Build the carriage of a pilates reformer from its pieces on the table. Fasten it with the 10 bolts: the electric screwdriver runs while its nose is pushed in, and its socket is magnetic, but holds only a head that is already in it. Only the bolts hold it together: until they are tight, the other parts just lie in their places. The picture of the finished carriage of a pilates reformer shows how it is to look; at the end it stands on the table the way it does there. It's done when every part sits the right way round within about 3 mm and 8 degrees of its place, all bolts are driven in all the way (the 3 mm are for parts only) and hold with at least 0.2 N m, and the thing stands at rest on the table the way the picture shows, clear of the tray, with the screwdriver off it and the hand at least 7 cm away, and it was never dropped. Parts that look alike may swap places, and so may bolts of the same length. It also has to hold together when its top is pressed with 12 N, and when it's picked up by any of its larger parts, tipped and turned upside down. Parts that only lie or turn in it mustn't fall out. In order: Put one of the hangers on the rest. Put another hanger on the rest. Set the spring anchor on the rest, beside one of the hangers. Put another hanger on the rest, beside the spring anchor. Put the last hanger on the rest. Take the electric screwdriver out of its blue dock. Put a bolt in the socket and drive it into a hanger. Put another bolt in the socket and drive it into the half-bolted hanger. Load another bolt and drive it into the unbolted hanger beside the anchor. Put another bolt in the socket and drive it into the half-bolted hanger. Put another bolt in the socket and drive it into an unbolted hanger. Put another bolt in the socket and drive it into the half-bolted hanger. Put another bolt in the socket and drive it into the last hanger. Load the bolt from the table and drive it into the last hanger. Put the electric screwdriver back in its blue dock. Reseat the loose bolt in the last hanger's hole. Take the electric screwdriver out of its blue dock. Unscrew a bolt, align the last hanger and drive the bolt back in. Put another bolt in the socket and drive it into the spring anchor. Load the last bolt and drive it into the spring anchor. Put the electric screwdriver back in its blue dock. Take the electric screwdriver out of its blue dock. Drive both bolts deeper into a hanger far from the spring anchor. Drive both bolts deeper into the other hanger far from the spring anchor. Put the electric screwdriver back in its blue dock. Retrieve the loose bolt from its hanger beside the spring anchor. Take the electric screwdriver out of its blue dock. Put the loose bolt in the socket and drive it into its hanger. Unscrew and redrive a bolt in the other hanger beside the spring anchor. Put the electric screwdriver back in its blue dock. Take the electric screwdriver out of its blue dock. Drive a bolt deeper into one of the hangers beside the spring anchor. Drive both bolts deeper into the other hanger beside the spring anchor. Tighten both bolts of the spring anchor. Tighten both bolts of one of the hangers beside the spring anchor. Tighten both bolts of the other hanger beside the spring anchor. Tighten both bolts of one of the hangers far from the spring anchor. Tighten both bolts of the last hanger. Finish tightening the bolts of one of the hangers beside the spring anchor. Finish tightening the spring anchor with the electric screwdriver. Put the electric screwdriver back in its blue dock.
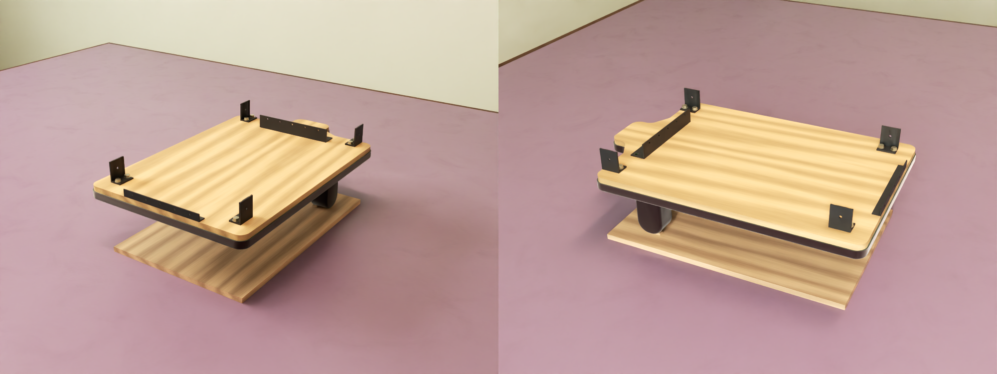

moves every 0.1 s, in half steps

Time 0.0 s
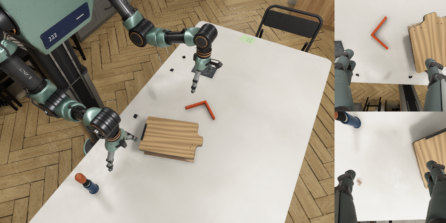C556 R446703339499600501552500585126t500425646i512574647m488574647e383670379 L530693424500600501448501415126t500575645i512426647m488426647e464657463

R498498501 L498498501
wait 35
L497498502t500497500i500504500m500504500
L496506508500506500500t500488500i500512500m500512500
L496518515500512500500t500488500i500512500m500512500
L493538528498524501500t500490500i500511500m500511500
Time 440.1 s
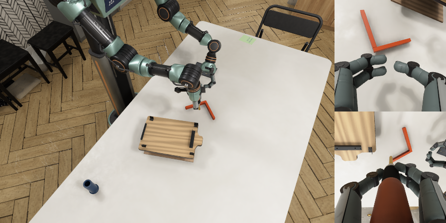C556 R525710402514597519509480598018t500482645i512516646m488518646e447663431 L540750460476581447403478510011t500515629i512486630m488487631e492672532

R488520447470502527500 L507540597528534467500
R489518466480502517500 L506536600529534469500
R493510483489500508500 L507528604529534471500
R495504496 L507520607530534473500
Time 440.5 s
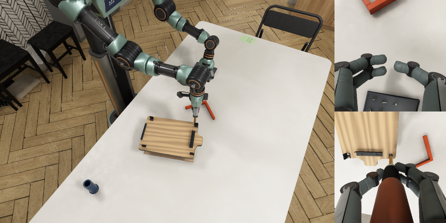C556 R523715394500600504511496599018t500482645i512516646m488518646e452659429 L542758481485594469405495531011t500515629i512486630m488487631e487676538

L509514610533536473500
L510508602531532477500
R498496501 L512504593529528481500
L511500572522522486500
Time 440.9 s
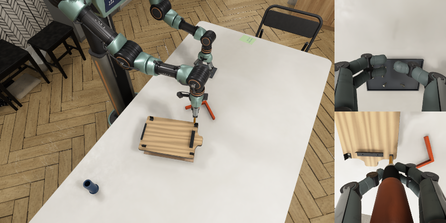C556 R523715394500600503511497599018t500482645i512516646m488518646e452659430 L545761502496600492414501552011t500515629i512486630m488487631e481678546

L506498548516516491500
R497496500 L502496526511508494500
L500496510
hold
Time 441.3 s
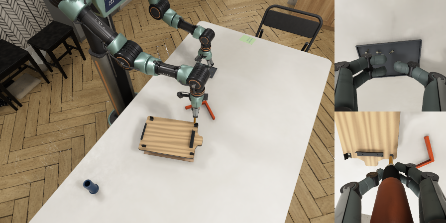C556 R523715394500600503511497599018t500482645i512516646m488518646e452659430 L546761509501600500419500558011t500515629i512486630m488487631e480679548

hold
hold
L498498501
hold
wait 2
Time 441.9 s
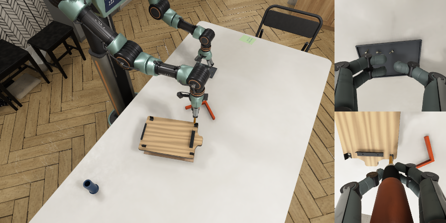C556 R523715394500600503511497599018t500482645i512516646m488518646e452659430 L546761509501600500419500558011t500515629i512486630m488487631e480679547

hold
hold
hold
hold
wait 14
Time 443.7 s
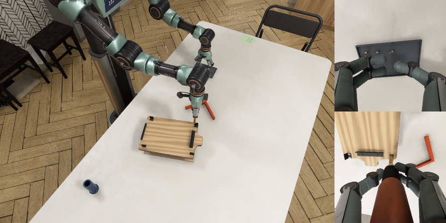C556 R523715394500600503511497599018t500482645i512516646m488518646e452659430 L546761509501600500419500558011t500515629i512486630m488487631e480679548

hold
hold
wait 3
R498498501
R500504500
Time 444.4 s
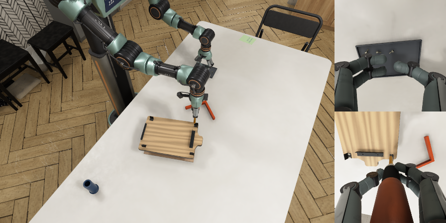C556 R523715394500600503511497599018t500482645i512516646m488518646e452659430 L546761509501600500419500558011t500515629i512486630m488487631e480679547

R500510500
R500516500i500476489
R500516500
R498514501
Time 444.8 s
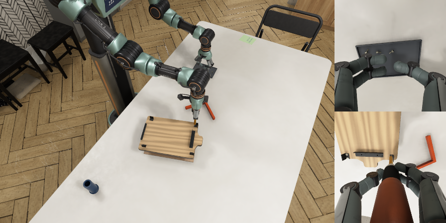C556 R523719393500600503511497599018t500482645i512516646m488518646e452658429 L546761509501600500419500558011t500515629i512486630m488487631e480679547

R497508502
R497502502
hold
hold
hold
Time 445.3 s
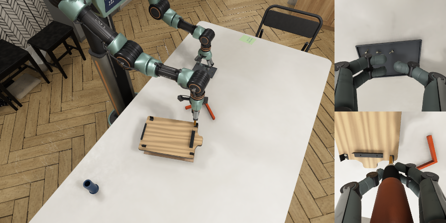C556 R523720393500600503511497599018t500482645i512516646m488518646e452658429 L546761509501600500419500558011t500515629i512486630m488487631e480679548

hold
hold
hold
hold
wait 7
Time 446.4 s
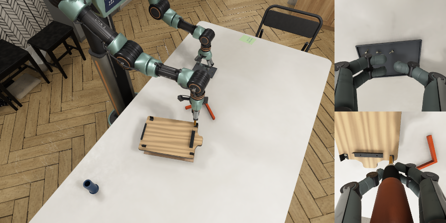C556 R523720393500600503511497599018t500482645i512516646m488518646e452658429 L546761509501600500419500558011t500515629i512486630m488487631e480679548

hold
hold
hold
hold
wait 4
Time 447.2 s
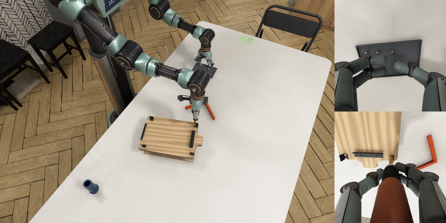C556 R523720393500600503511497599018t500482645i512516646m488518646e452658429 L546761509501600500419500558011t500515629i512486630m488487631e480679548

hold
hold
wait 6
R498498504
R498502504
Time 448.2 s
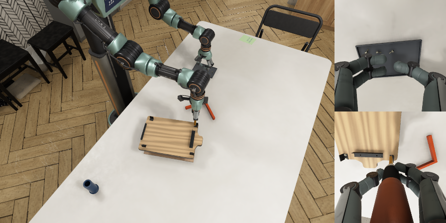C556 R523721394500600503511497599018t500482645i512516646m488518646e452658429 L546761509501600500419500558011t500515629i512486630m488487631e480679547

R498502504
R497500502
R498500501
hold
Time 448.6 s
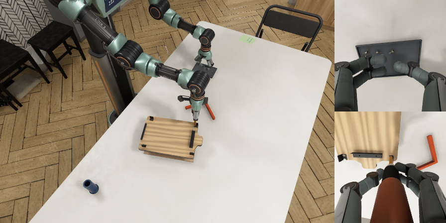C556 R524722394500600503511497599018t500482645i512516646m488518646e452658429 L546761509501600500419500558011t500515629i512486630m488487631e480679547

R498498501
hold
hold
R497498500
hold
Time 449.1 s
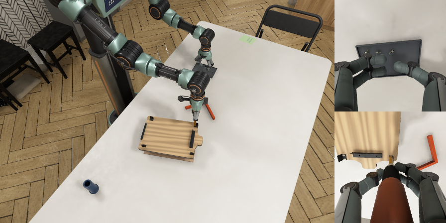C556 R524722394500600503511497599018t500482645i512516646m488518646e452658429 L546761509501600500419500558011t500515629i512486630m488487631e480679547

R498496501
R500496503
R498498501
hold
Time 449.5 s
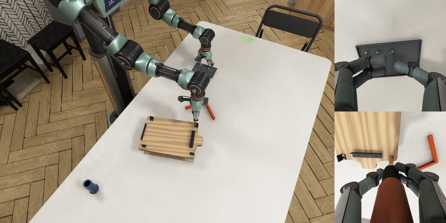C556 R524723394500600503511497599018t500482645i512516646m488518646e453658429 L546761509501600500419500558011t500515629i512486630m488487631e480679547

R497498500
hold
Rm500473487
hold
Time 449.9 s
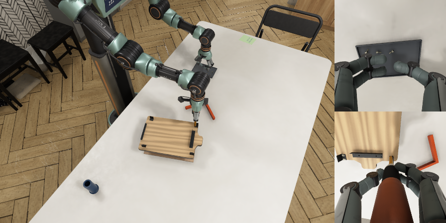C556 R524723394500600503511497599018t500482645i512516646m488518646e453658429 L546761509501600500419500558011t500515629i512486630m488487631e480679548

hold
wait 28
R496496501
hold
R496498501
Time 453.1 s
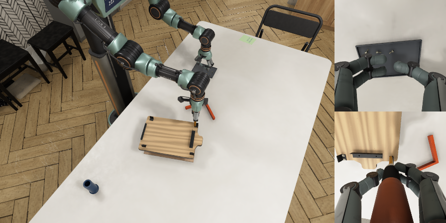C556 R524723394500600503511497599018t500482645i512516646m488518646e452658429 L546761509501600500419500558011t500515629i512486630m488487631e480679547

R496498501
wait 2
R497498500
hold
R496498501498500501500
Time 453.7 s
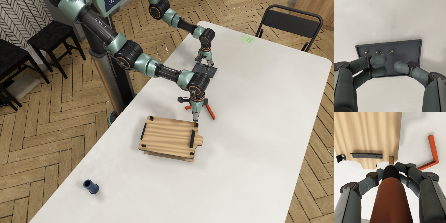C556 R523723394500600503511497599018t500482645i512516646m488518646e452658429 L546761509501600500419500558011t500515629i512486630m488487631e480679548

hold
R498498501
hold
hold
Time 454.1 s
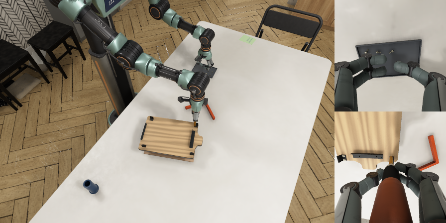C556 R523723394500600503511497599018t500482645i512516646m488518646e453658429 L546761509501600500419500558011t500515629i512486630m488487631e480679547

hold
hold
hold
hold
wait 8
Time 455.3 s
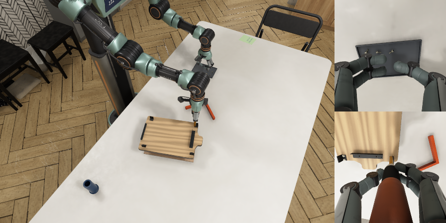C556 R523723394500600503511497599018t500482645i512516646m488518646e453658429 L546761509501600500419500558011t500515629i512486630m488487631e480679547

hold
hold
hold
hold
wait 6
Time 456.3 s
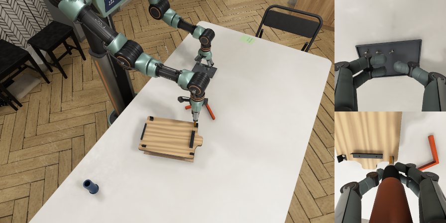C556 R523723394500600503511497599018t500482645i512516646m488518646e453658429 L546761509501600500419500558011t500515629i512486630m488487631e480679547

hold
hold
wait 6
R497498502
R498498504
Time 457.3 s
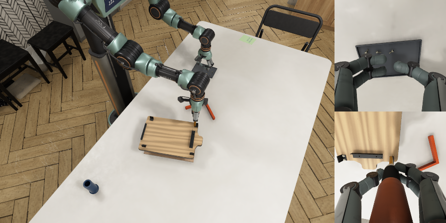C556 R523723394500600503511497599018t500482645i512516646m488518646e453658429 L546761509501600500419500558011t500515629i512486630m488487631e480679547

R499496506
hold
R499496506
hold
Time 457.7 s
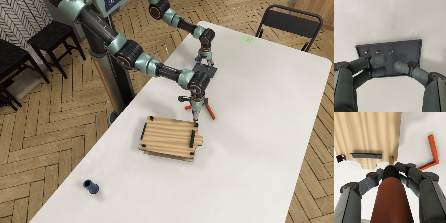C556 R524723394499600503511498599018t500482645i512516646m488518646e453658430 L546761509501600500419500558011t500515629i512486630m488487631e480679547

hold
R497498502
R496498501
R496498498
hold
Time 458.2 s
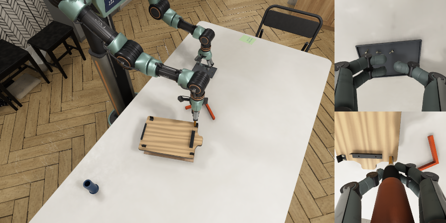C556 R523723394500600502511498599018t500482645i512516646m488518646e452658430 L546761509501600500419500558011t500515629i512486630m488487631e480679547

R498498497
hold
hold
hold
hold
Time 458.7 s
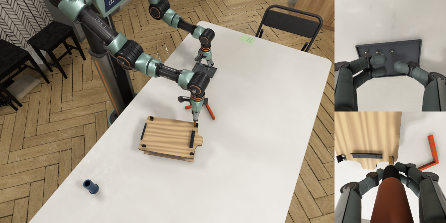C556 R523723394500600503511497599018t500482645i512516646m488518646e453658429 L546761509501600500419500558011t500515629i512486630m488487631e480679547

hold
hold
hold
hold
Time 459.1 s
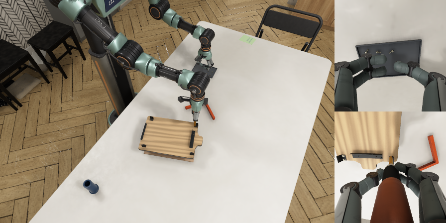C556 R523723394500600503511497599018t500482645i512516646m488518646e453658429 L546761509501600500419500558011t500515629i512486630m488487631e480679547

hold
hold
hold
hold
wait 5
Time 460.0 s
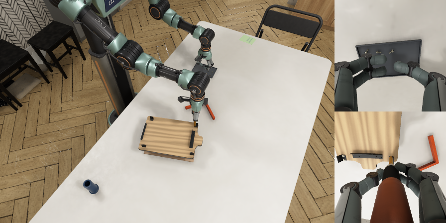C556 R523723394500600503511497599018t500482645i512516646m488518646e453658429 L546761509501600500419500558011t500515629i512486630m488487631e480679547

hold
hold
hold
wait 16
R497500500
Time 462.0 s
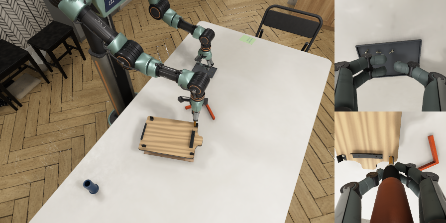C556 R523723394500600503511497599018t500482645i512516646m488518646e453658429 L546761509501600500419500558011t500515629i512486630m488487631e480679547

R497506500
R497508500
R497510500
R497510500
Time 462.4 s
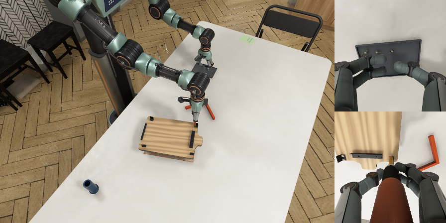C556 R524724394500600503511497599018t500482645i512516646m488518646e453657429 L546761509501600500419500558011t500515629i512486630m488487631e480679547

R496510501
hold
R496508501
R496508501
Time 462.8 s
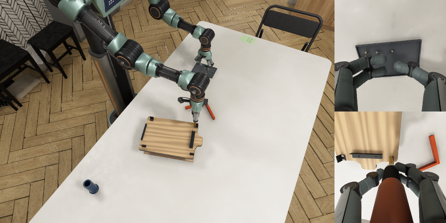C556 R524724394500600503511497599018t500482645i512516646m488518646e453657429 L546761509501600500419500558011t500515629i512486630m488487631e480679547

hold
R496510501
hold
R497504502
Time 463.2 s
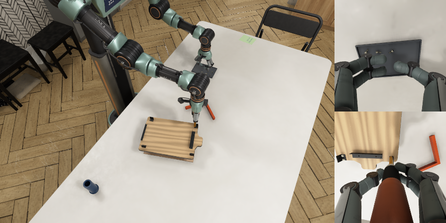C556 R524725393500600503511497599018t500482645i512516646m488518646e453657429 L546761509501600500419500558011t500515629i512486630m488487631e480679547

R495498504
R495494504
R497492502
R498492501
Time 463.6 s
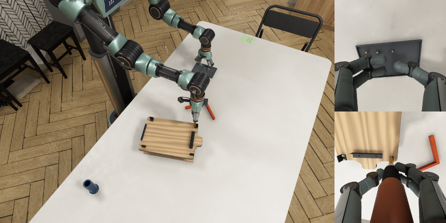C556 R523724394499600503511497599018t500482645i512516646m488518646e453658429 L546761509500600500419500558011t500515629i512486630m488487631e480679547

hold
hold
hold
R498500501
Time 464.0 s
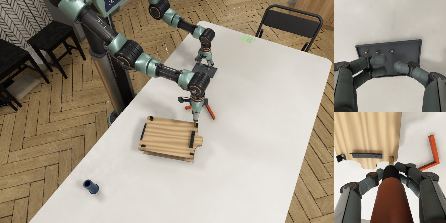C556 R523723394500600503511497599018t500482645i512516646m488518646e453658429 L546761509501600500419500558011t500515629i512486630m488487631e480679547

R498504501
R498510501
R496512501
R496512501
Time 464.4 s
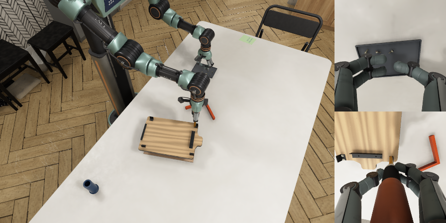C556 R524724394500600503511498599018t500482645i512516646m488518646e453657429 L546760509501600500419500558011t500515629i512486630m488487631e480679547

hold
hold
R494508502
hold
